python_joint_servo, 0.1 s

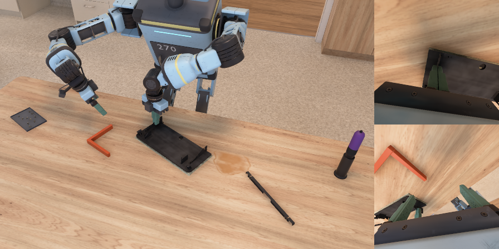R joints 107 45 -76 91 -74 96 91, 497 -217 116, -32 28 -90, -70 -71 3, 110. L joints 134 11 -119 102 -81 61 61, 451 18 50, 1 0 -100, 42 91 0, 0. Torso joints 365. Base. Camera 1438 456 942, -73 -22 -65, -30 95 1
right.servo_j([1.863, 0.786, -1.324, 1.581, -1.295, 1.683, 1.593])
right.gripper.move(0.110)
left.servo_j([2.336, 0.187, -2.083, 1.778, -1.421, 1.066, 1.059])
left.gripper.move(0.000)
torso.move(0.365)
base.move(0.000, 0.000, 0.000)

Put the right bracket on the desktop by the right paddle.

left.servo_j([2.331, 0.182, -2.086, 1.778, -1.426, 1.062, 1.065])
